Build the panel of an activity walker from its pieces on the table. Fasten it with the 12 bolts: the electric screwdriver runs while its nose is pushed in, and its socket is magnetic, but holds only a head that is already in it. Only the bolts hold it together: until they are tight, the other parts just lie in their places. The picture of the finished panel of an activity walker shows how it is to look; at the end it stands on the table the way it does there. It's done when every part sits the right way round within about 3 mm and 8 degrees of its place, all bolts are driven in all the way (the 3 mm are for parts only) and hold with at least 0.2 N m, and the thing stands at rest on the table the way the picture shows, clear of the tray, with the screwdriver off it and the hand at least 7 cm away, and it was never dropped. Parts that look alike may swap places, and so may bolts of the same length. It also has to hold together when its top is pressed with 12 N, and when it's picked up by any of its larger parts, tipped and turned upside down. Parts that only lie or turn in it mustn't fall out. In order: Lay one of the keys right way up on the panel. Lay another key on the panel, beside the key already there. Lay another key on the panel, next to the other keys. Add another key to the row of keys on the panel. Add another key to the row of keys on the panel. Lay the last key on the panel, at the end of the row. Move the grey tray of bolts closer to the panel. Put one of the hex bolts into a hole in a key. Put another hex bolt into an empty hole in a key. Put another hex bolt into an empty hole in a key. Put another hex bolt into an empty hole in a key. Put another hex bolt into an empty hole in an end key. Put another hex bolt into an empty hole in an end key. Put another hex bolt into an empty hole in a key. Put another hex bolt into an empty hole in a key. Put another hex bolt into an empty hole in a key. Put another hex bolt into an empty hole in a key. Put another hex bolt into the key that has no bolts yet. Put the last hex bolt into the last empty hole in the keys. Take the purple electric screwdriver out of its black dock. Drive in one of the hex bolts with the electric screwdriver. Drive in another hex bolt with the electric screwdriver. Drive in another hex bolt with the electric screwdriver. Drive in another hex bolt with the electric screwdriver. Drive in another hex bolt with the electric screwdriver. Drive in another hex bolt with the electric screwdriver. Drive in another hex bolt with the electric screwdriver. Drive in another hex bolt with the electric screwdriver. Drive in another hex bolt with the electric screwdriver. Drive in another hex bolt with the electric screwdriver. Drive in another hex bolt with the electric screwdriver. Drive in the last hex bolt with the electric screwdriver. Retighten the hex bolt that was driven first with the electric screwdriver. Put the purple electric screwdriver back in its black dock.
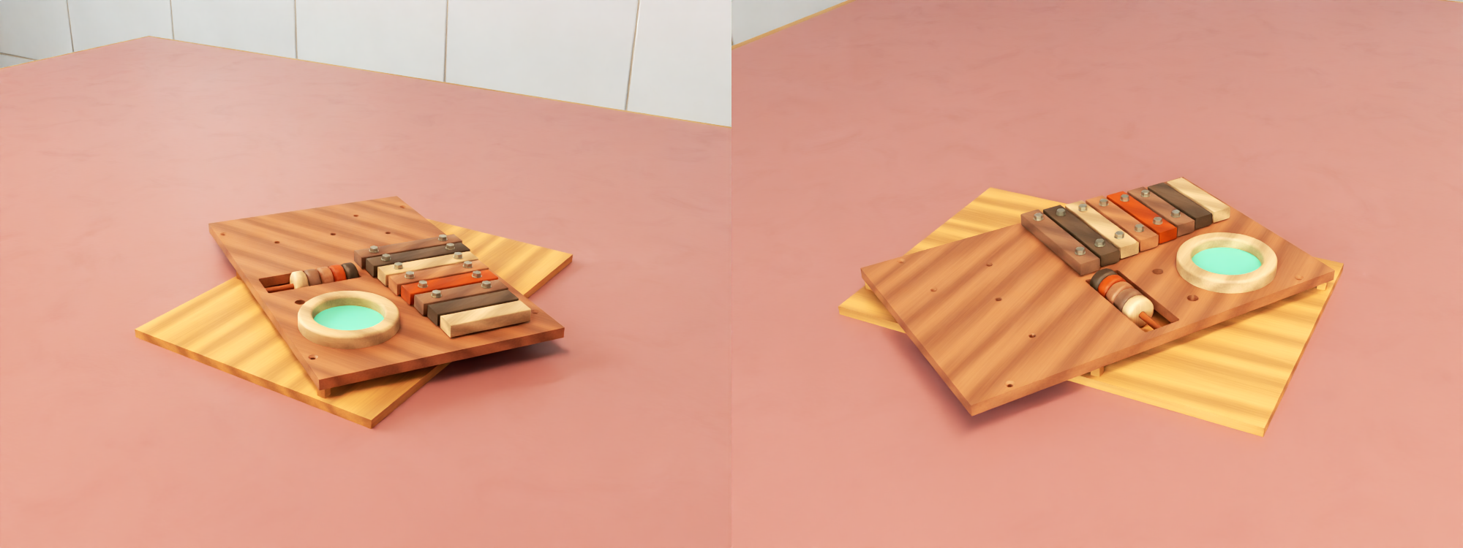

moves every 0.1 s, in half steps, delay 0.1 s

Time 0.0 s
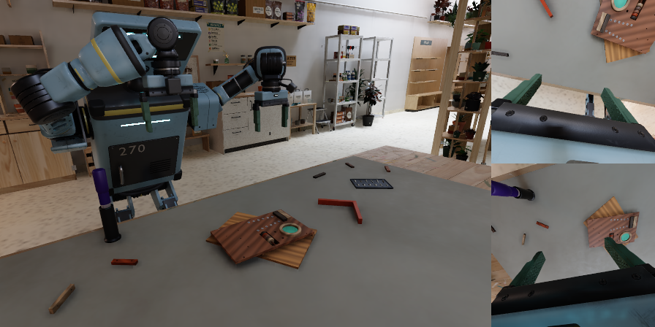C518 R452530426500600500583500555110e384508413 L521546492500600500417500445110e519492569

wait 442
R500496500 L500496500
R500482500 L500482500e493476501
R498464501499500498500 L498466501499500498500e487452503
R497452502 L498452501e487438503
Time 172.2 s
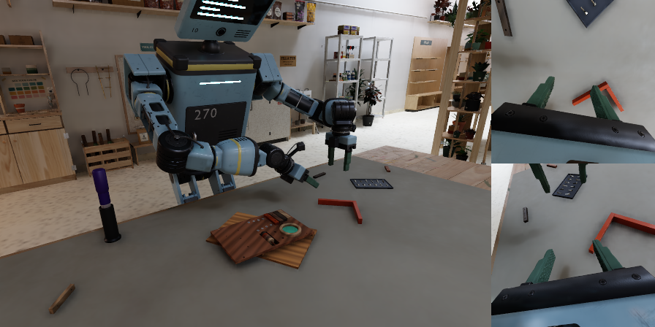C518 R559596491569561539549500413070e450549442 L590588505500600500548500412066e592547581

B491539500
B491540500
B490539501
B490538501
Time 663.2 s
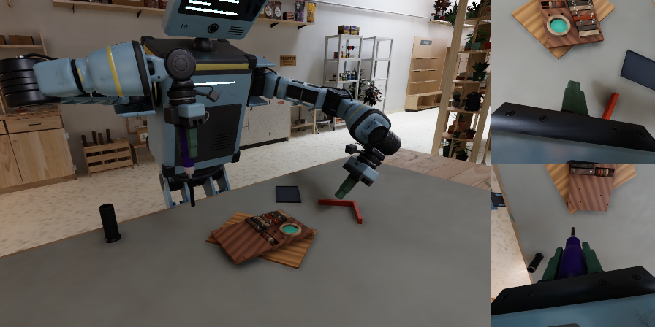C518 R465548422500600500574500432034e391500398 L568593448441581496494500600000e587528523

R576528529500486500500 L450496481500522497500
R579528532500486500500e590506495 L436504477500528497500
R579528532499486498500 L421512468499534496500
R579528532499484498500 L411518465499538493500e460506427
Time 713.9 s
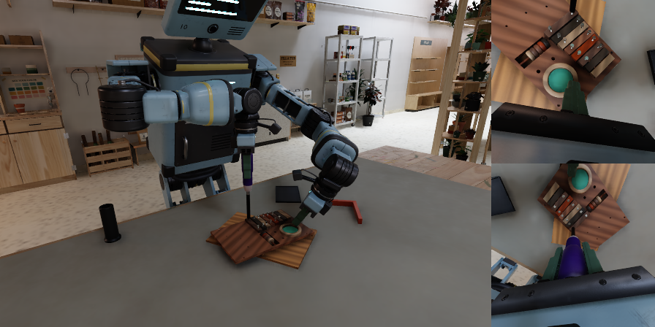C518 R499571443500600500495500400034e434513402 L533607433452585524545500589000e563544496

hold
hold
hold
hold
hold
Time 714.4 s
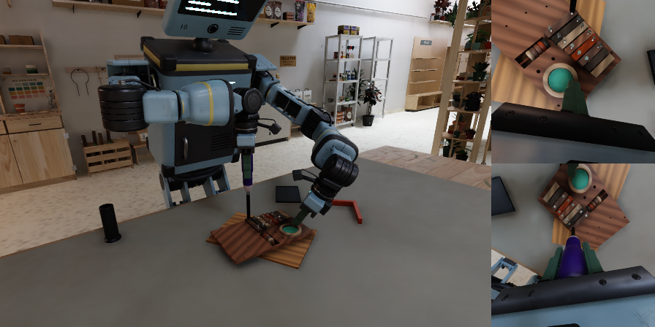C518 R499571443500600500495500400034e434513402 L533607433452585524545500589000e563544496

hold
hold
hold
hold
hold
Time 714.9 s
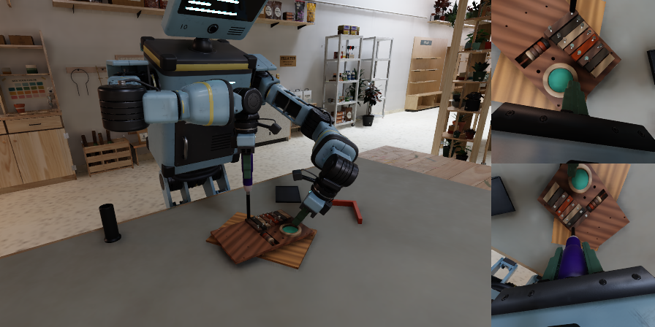C518 R499571443500600500495500400034e434513402 L533607433452585524545500589000e563544496

hold
hold
hold
hold
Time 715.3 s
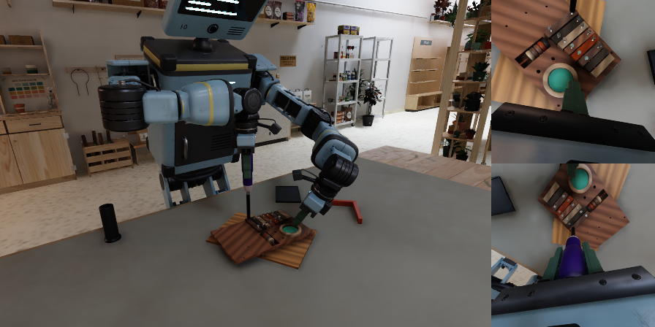C518 R499571443500600500495500400034e434513402 L533607433452585524545500589000e563544496

hold
hold
hold
hold
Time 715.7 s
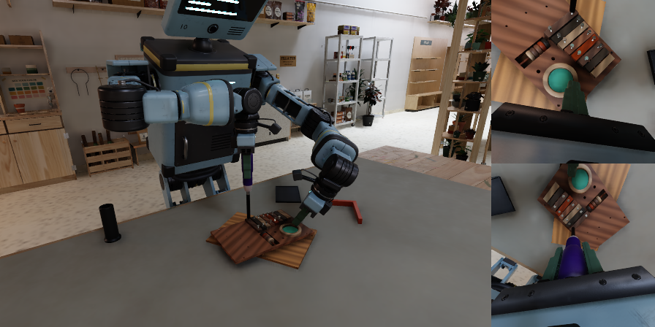C518 R499571443500600500495500400034e434513402 L533607433452585524545500589000e563544496

hold
hold
hold
hold
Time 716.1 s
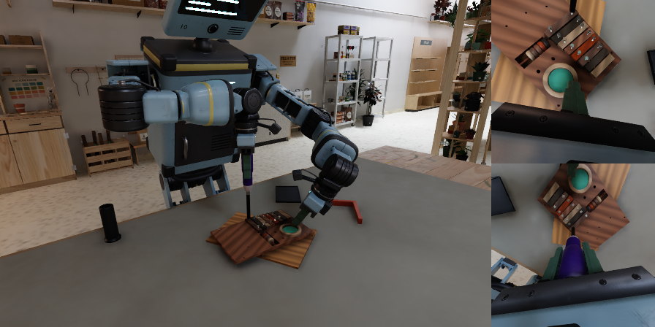C518 R499571443500600500495500400034e434513402 L533607433452585524545500589000e563544496

hold
hold
hold
hold
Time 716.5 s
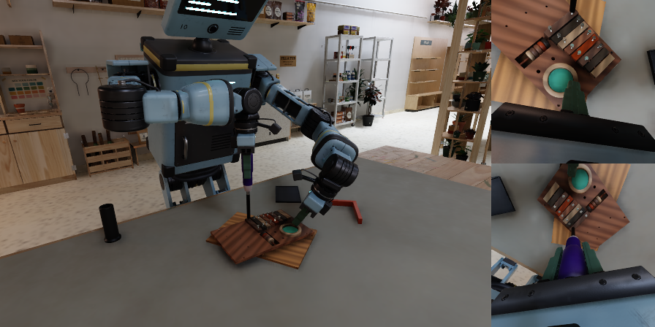C518 R499571443500600500495500400034e434513402 L533607433452585524545500589000e563544496

R502502499
R502506499
R502508499
R500510497
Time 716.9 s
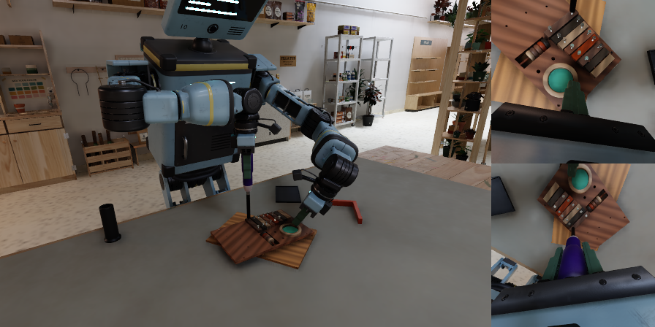C518 R499571443500600500495500400034e434513402 L533607433453585524545500589000e563544496

hold
R502508499
hold
hold
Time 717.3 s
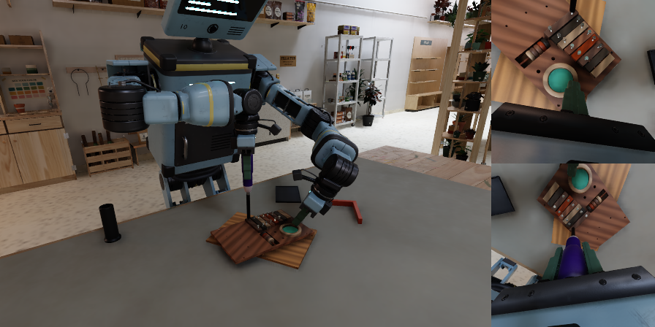C518 R499571443500600500495500400034e434514402 L533607433453585524545500589000e563544496

hold
hold
hold
R500508497
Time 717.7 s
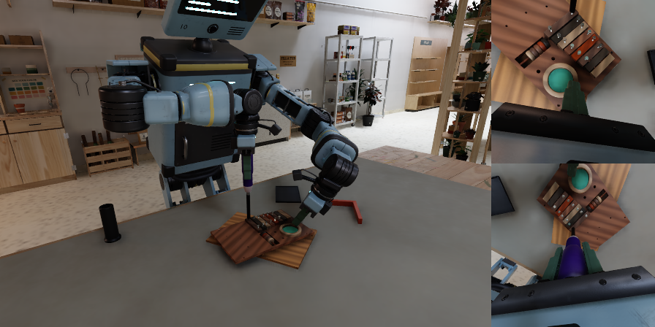C518 R499571443500600500495500400034e434514402 L533607433453585524545500589000e563544496

hold
hold
hold
hold
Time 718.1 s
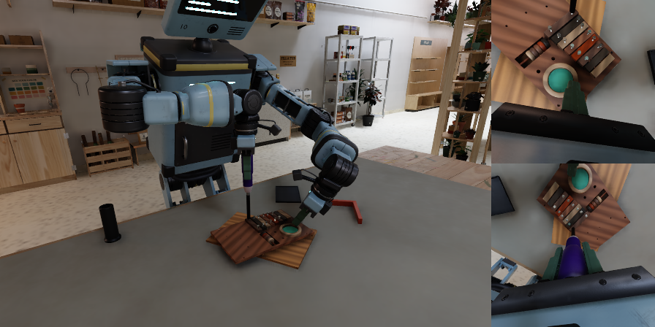C518 R499572443500600500495500400034e434514402 L533607433453585524545500589000e563544496

hold
R502508499
hold
hold
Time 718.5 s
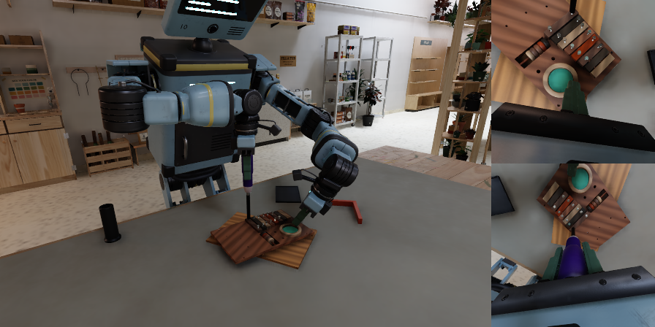C518 R499572443500600500495500400034e434514402 L533607433453585524545500589000e563544496

hold
hold
R500504497
R500500497
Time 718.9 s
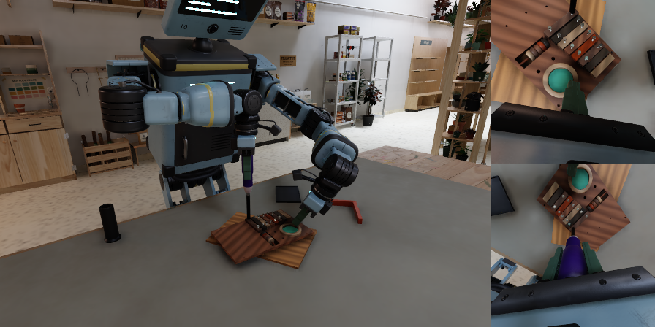C518 R499572443500600500495500400034e434514402 L533607433453585524545500589000e563544496

R502500499
R502500499
hold
hold
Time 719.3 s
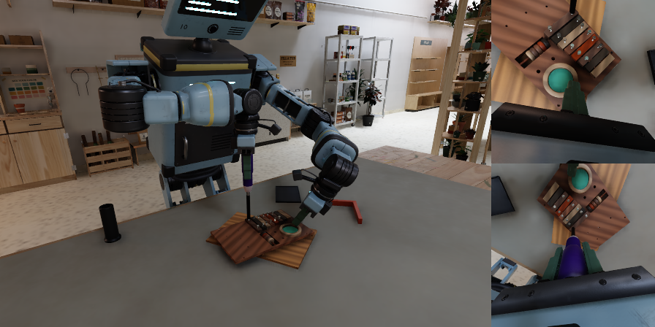C518 R499571443500600500495500400034e434514402 L533607433452585524545500589000e563544496

hold
hold
hold
hold
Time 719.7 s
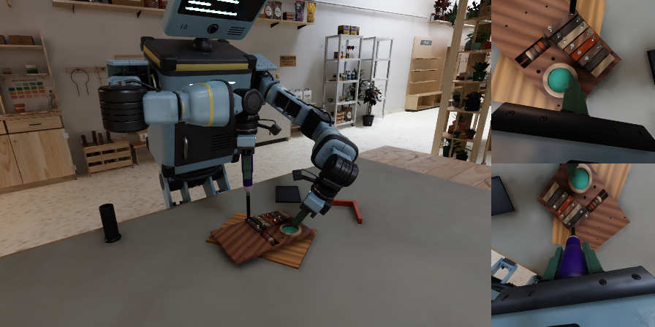C518 R499571443500600500495500400034e434514402 L533607433452585524545500589000e563544496

hold
hold
hold
hold
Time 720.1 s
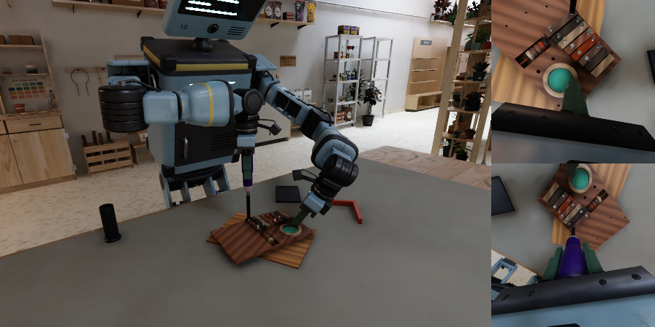C518 R499571443500600500495500400034e434514402 L533607433452585524545500589000e563544496

hold
hold
hold
hold
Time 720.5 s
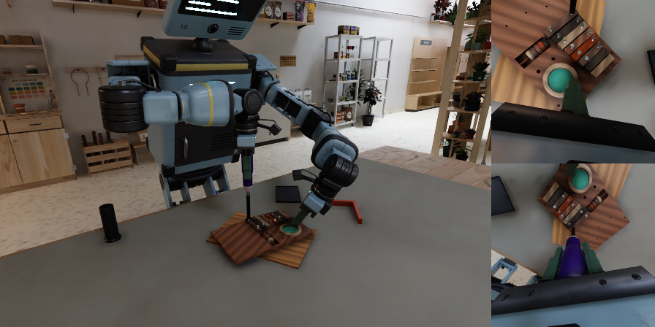C518 R499571443500600500495500400034e434514402 L533607433452585524545500589000e563544496

hold
hold
hold
hold
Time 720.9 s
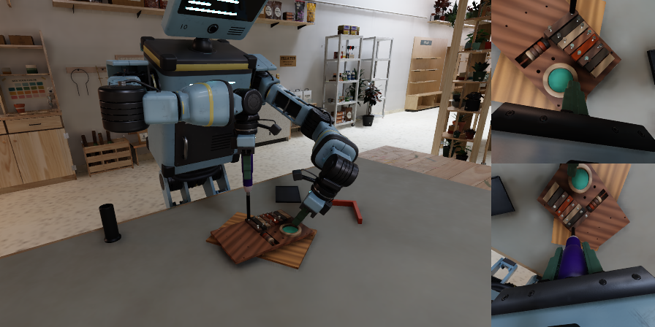C518 R499571443500600500495500400034e434514402 L533607433452585524545500589000e563544496

hold
hold
hold
hold
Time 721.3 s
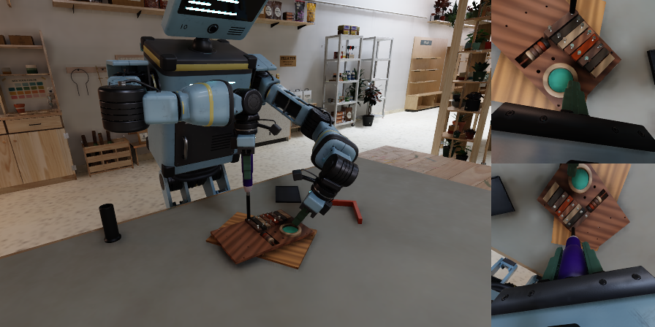C518 R499571443500600500495500400034e434514402 L533607433452585524545500589000e563544496

hold
hold
hold
hold
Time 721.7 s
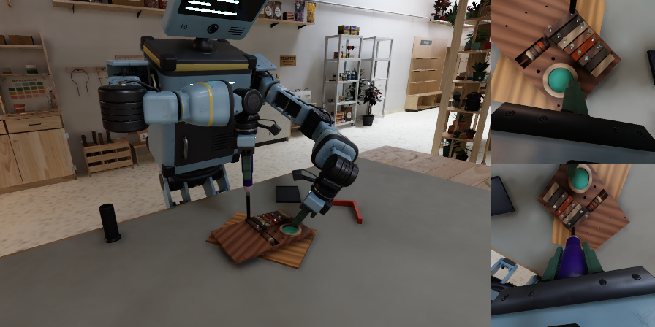C518 R499571443500600500495500400034e434514402 L533607433452585524545500589000e563544496

hold
hold
hold
hold
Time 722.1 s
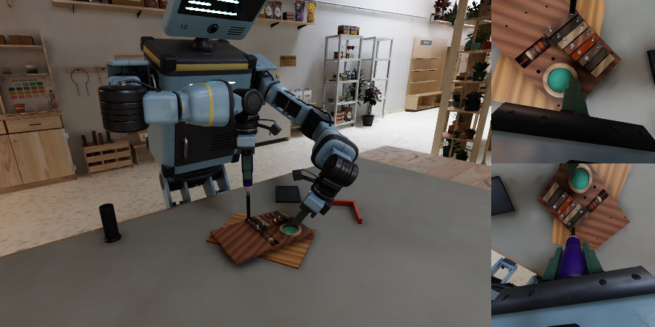C518 R499571443500600500495500400034e434514402 L533607433452585524545500589000e563544496

hold
hold
hold
hold
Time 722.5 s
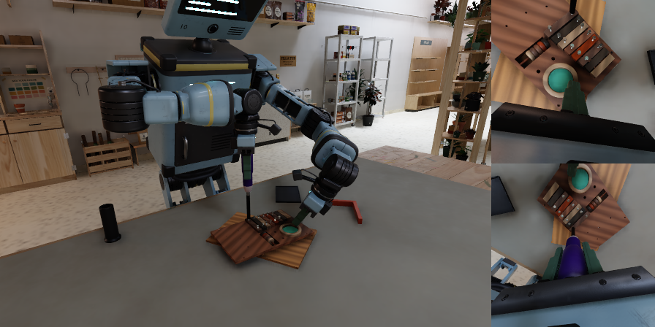C518 R499571443500600500495500400034e434514402 L533607433452585524545500589000e563544496

hold
hold
hold
hold
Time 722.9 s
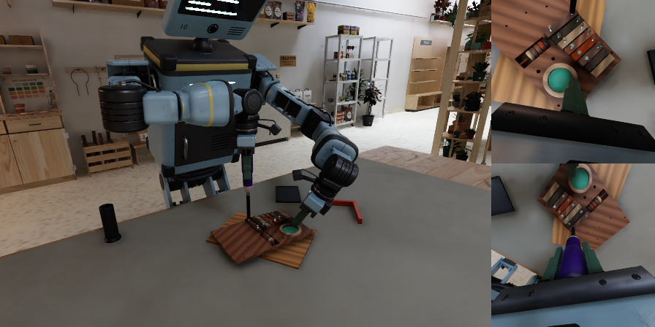C518 R499571443500600500495500400034e434514402 L533607433452585524545500589000e563544496

hold
hold
hold
hold
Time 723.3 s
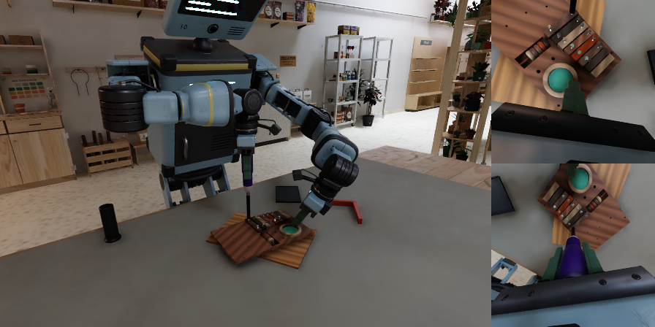C518 R499571443500600500495500400034e434514402 L533607433452585524545500589000e563544496

hold
hold
hold
hold
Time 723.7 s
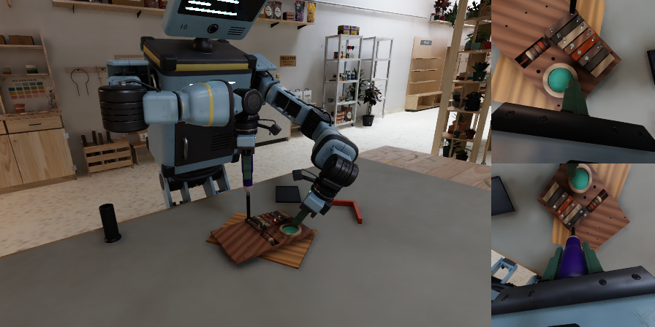C518 R499571443500600500495500400034e434514402 L533607433452585524545500589000e563544496

hold
hold
hold
hold
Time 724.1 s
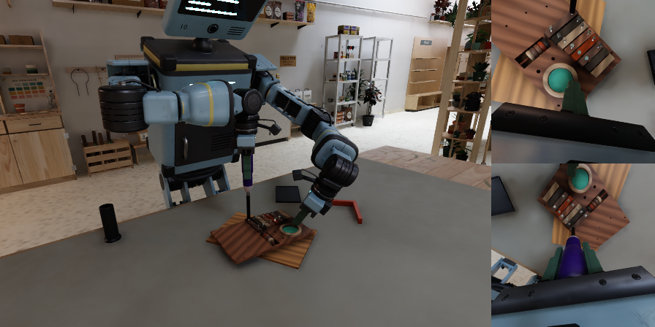C518 R499571443500600500495500400034e434514402 L533607433452585524545500589000e563544496

hold
hold
hold
hold
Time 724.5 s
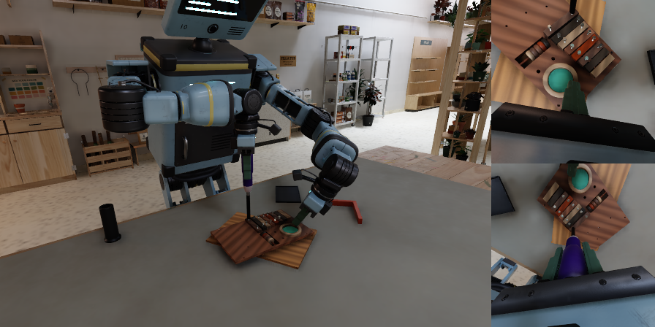C518 R499571443500600500495500400034e434514402 L533607433452585524545500589000e563544496

hold
hold
hold
hold
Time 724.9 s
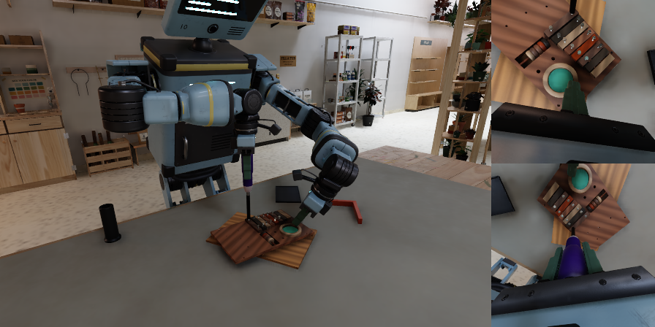C518 R499571443500600500495500400034e434514402 L533607433452585524545500589000e563544496

hold
hold
hold
hold
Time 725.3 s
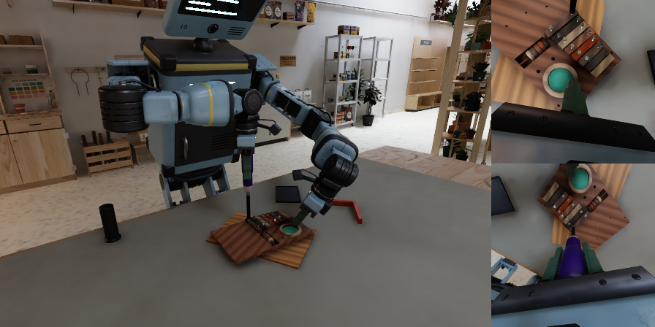C518 R499571443500600500495500400034e434514402 L533607433452585524545500589000e563544496

hold
hold
hold
hold
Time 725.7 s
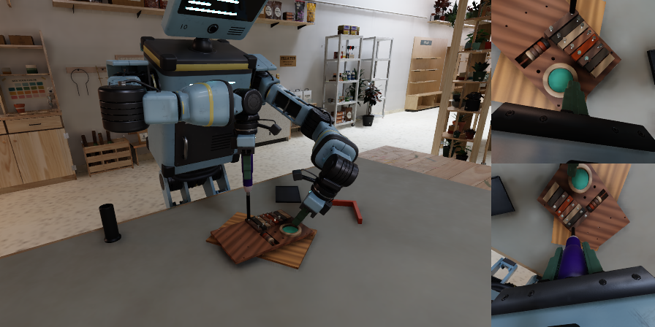C518 R499571443500600500495500400034e434514402 L533607433452585524545500589000e563544496

hold
hold
hold
hold
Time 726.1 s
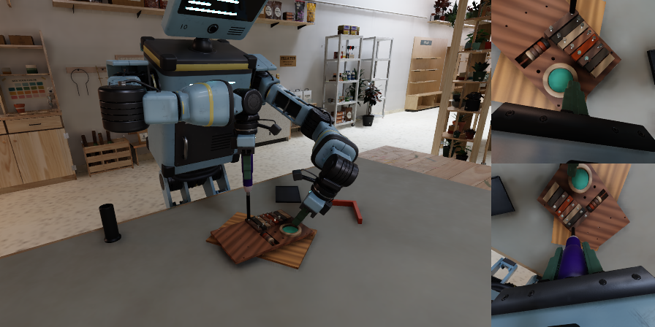C518 R499571443500600500495500400034e434514402 L533607433452585524545500589000e563544496

hold
hold
hold
hold
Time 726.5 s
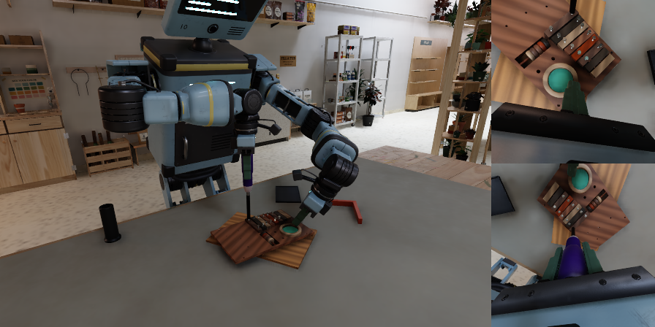C518 R499571443500600500495500400034e434514402 L533607433452585524545500589000e563544496

hold
hold
hold
hold
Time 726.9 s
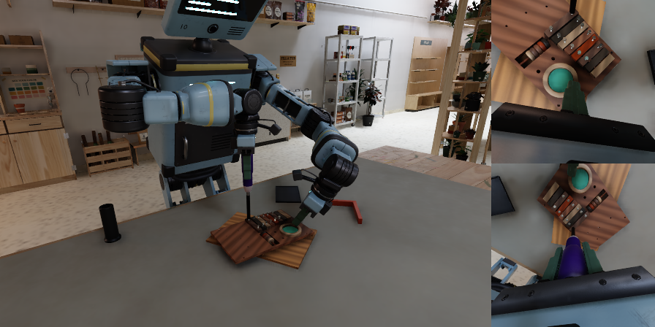C518 R499571443500600500495500400034e434514402 L533607433452585524545500589000e563544496

hold
R502498499
R500496497
R500494497
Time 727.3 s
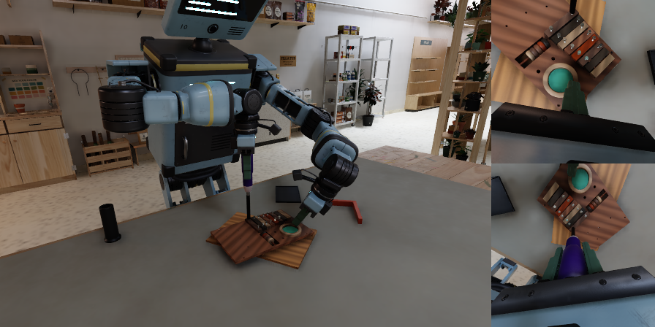C518 R499571442500600500495500400034e434514402 L533607433452585524545500589000e563544496

R502490499
R502488499
R502490499
R501494494
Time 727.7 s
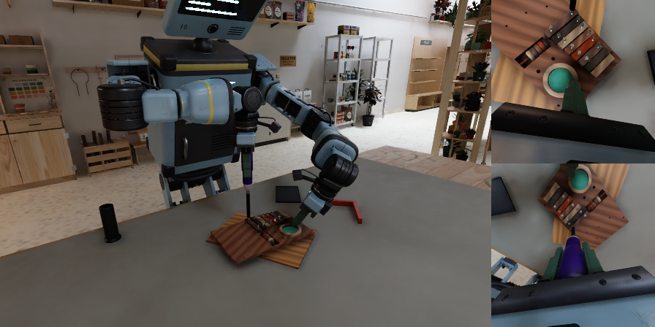C518 R499569442500600500495500400034e434513402 L533607433452585524545500589000e563544496

R501498489
R501500482
R500500477
R501500482
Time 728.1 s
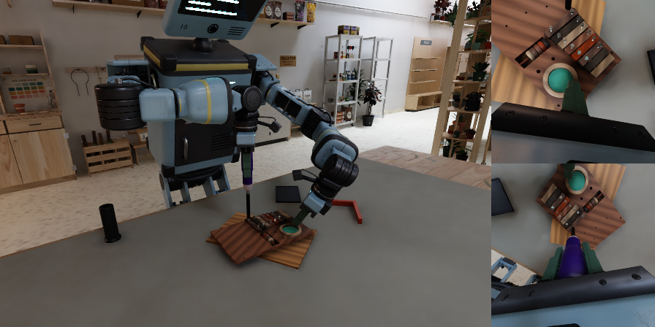C518 R499569439500600500495500400034e432512401 L533607433452585524545500589000e563544496

R500500487
hold
hold
hold
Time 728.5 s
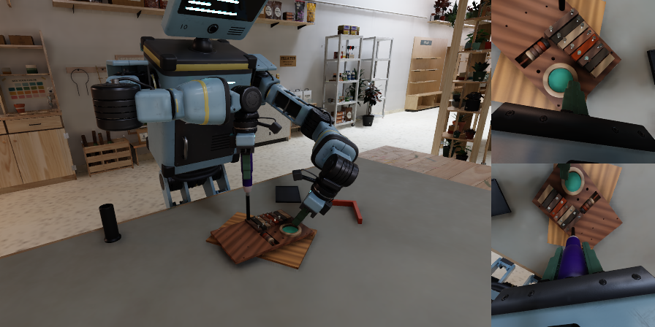C518 R499569438500600500495500400034e431512401 L533607433452585524545500589000e563544496

hold
hold
hold
hold
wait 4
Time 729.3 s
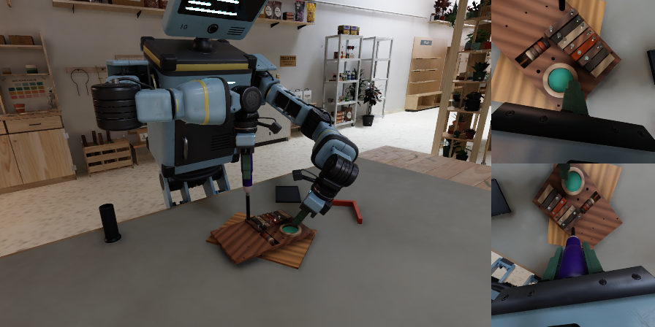C518 R499569438500600500495500400034e431512401 L533607433452585524545500589000e563544496

hold
hold
hold
hold
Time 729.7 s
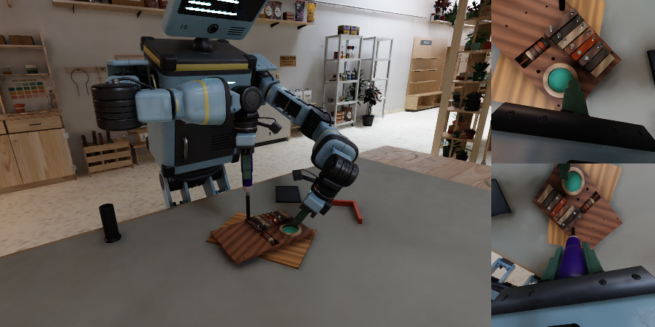C518 R499569438500600500495500400034e431512401 L533607433452585524545500589000e563544496

hold
hold
hold
hold
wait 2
